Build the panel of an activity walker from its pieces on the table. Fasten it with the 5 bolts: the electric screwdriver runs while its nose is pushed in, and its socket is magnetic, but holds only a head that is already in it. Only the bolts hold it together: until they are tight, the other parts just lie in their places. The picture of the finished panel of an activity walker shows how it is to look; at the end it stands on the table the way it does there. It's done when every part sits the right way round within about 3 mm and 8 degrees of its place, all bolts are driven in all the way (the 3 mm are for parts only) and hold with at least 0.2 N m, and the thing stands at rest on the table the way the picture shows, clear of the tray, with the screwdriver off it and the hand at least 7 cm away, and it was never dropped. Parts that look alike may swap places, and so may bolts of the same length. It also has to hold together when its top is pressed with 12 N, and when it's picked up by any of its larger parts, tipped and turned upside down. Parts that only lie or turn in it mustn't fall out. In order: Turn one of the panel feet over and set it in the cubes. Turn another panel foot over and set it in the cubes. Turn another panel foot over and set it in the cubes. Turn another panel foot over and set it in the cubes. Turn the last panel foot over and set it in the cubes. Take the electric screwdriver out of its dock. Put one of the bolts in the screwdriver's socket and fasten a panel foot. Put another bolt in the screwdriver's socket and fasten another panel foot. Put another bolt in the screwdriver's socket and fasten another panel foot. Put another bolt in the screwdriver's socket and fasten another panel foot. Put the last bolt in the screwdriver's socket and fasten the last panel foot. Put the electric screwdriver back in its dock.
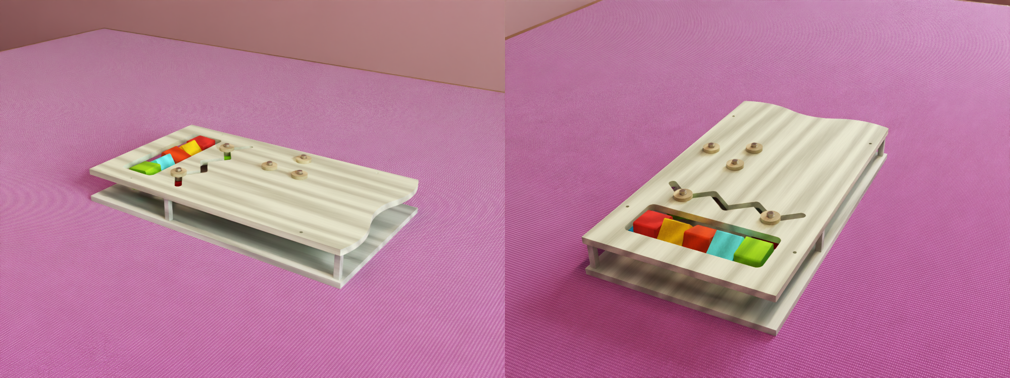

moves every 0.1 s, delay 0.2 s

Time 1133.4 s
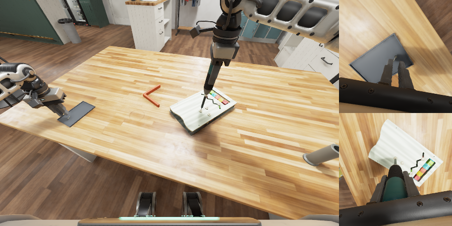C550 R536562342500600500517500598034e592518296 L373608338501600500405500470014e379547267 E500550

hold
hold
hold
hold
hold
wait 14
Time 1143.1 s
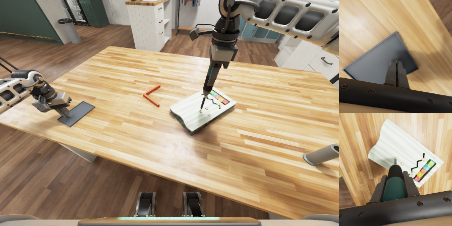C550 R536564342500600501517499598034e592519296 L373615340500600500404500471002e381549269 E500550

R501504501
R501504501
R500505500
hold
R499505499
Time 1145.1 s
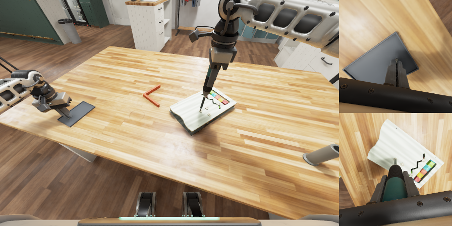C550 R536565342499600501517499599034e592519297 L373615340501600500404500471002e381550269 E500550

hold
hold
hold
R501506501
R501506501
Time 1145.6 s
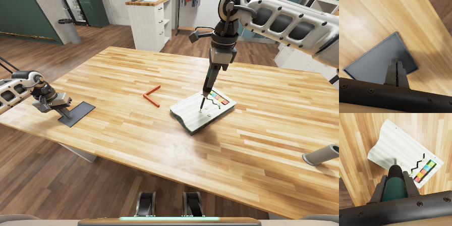C550 R536566342499600501517499599034e592524297 L373615340501600500404500471002e381550269 E500550

hold
R500506500
R499506499
R499506498
R500507498
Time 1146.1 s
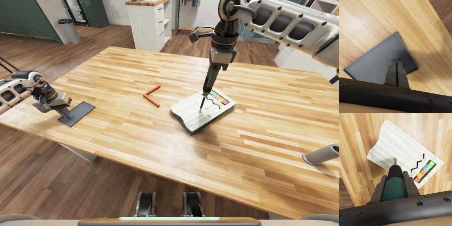C550 R536566342499600501517499598034e592524297 L373615340501600500404500471002e381550269 E500550

hold
R502507498
hold
R503507499
R503508500
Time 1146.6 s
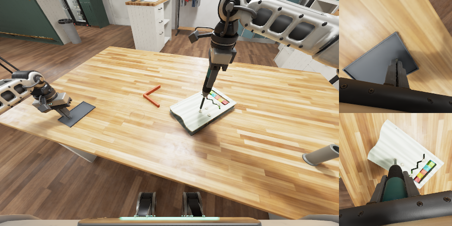C550 R536566342499600502517498599034e593524297 L373615340501600500404500471002e381550269 E500550

hold
R502507500
R502507501
R501507501
R500507500
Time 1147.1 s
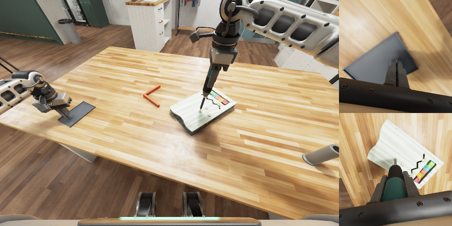C550 R536566342498600502517499599034e593525297 L373615340501600500404500471002e381550269 E500550

hold
R500507498
R500506498
R501506499
hold
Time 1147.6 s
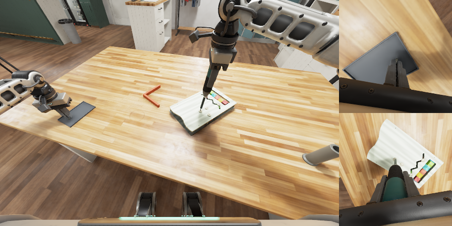C550 R536566342499600502517498599034e592524297 L373615340501600500404500471002e381550269 E500550

hold
hold
hold
hold
hold
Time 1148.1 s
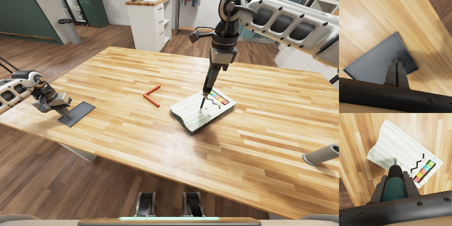C550 R536566342499600502517498598034e592524297 L373615340501600500404500471002e381550269 E500550

hold
R500506499
hold
hold
Re497518502
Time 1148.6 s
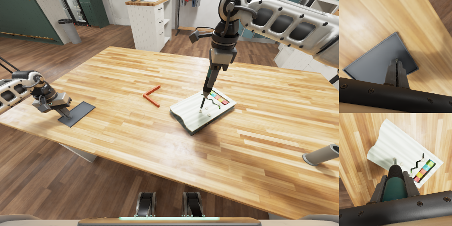C550 R536566342500600502517498598034e592524297 L373615340501600500404500471002e381550269 E500550

Le499498499
R500506499e499510501
R500507499
hold
R500506499
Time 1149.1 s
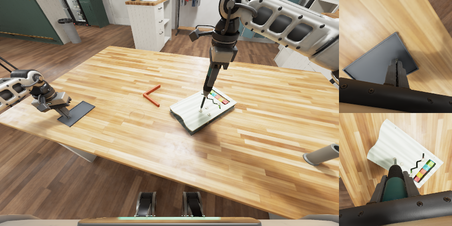C550 R536565342500600502517498598034e592527298 L373614340501600500404500471002e380549269 E500550

R499504499e500498500
R500500499
R499497500e500491499
R499492500
R500491500
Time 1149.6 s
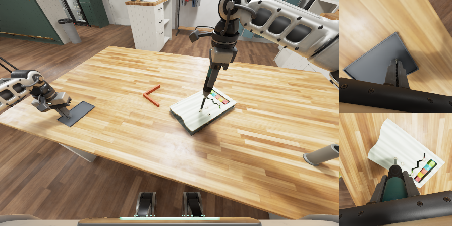C550 R536565341500600500517500598034e592526297 L373614340500600499404500471002e380549269 E500550

R500494500
hold
hold
hold
hold
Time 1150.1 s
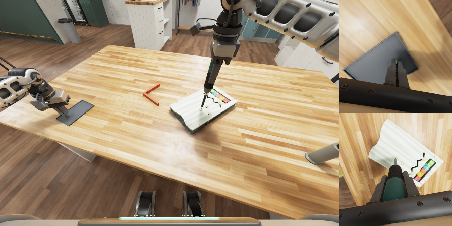C550 R536561342500600500517500598034e591522297 L373612340500600499404500471002e380548269 E500550

hold
hold
hold
hold
hold
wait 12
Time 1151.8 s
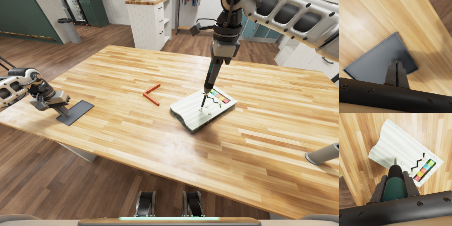C550 R536561342500600500517500598034e591522297 L373612340500600499404500471002e380548269 E500550

hold
hold
hold
hold
hold
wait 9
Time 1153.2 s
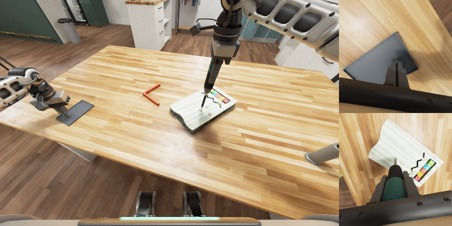C550 R536561342500600500517500598034e591522297 L373612340500600499404500471002e380548269 E500550

hold
hold
hold
hold
hold
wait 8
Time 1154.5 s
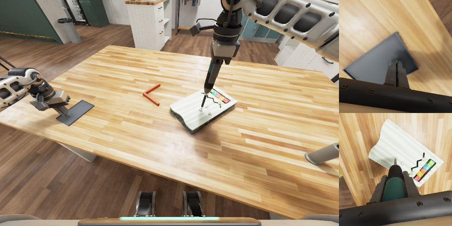C550 R536561342500600500517500598034e591522297 L373612340500600499404500471002e380548269 E500550

hold
hold
hold
R500498501
hold
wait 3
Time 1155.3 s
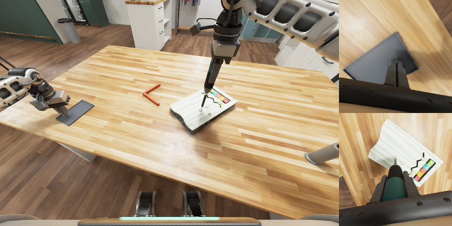C550 R536561342500600500517500598034e591522297 L373612340500600499404500471002e380548269 E500550

hold
hold
hold
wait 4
R500501500
R500504500
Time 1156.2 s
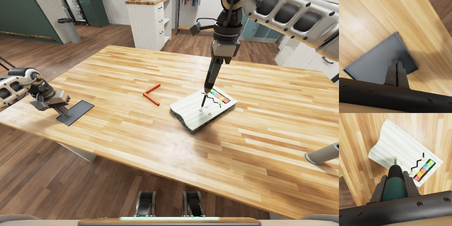C550 R536561342500600500517500598034e591522297 L373612340500600499404500471002e380548269 E500550

R500506500
R500506500
R500506500
R499505501
R500504501
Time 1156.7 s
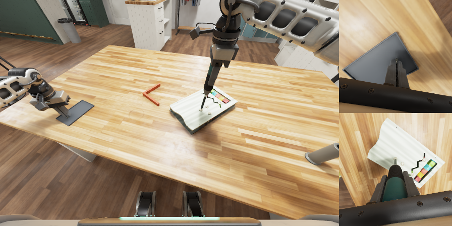C550 R536564342500600500517500598034e592524297 L373612340500600499404500471002e380548269 E500550

R500503501
R500504501
R499504501
R499504500
R499505499
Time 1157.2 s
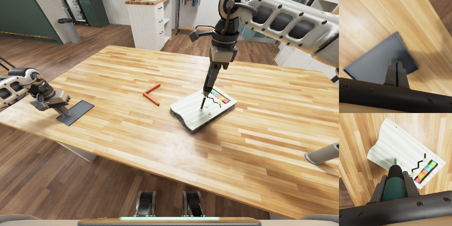C550 R536565342500600500517500598034e592524298 L373613340501600500404500471002e380548269 E500550

R500505499
hold
R501504500
R501505501
hold
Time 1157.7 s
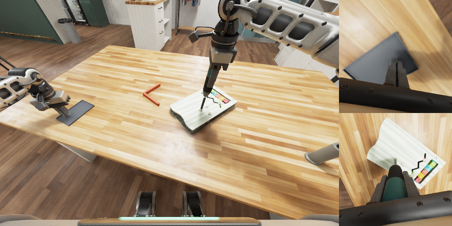C550 R536565342500600501517499598034e592525297 L373612340501600500404500471002e380548269 E500550

R500505502
R500505501
hold
R500505500
hold
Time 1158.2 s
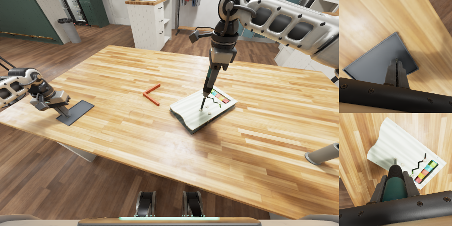C550 R536566342500600500517500598034e592525298 L373612340501600500404500471002e380548269 E500550

hold
hold
Re499513501
Le499500499
R500505501
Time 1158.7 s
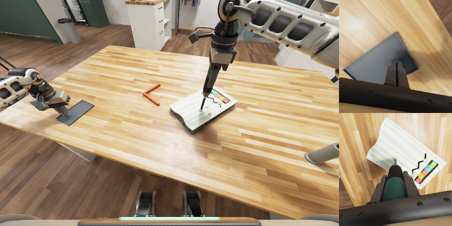C550 R536566342500600500517500598034e592525298 L373612340501600500404500471002e380548269 E500550

R500505500
hold
hold
R500506501
hold
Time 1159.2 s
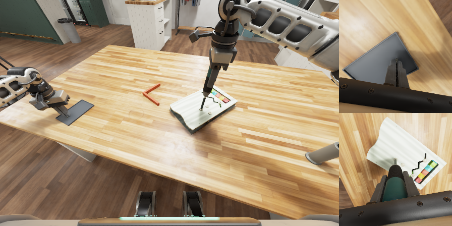C550 R536566342500600501517500598034e592527298 L373612340500600500404500471002e380547269 E500550

hold
hold
hold
R500505500
R500506500
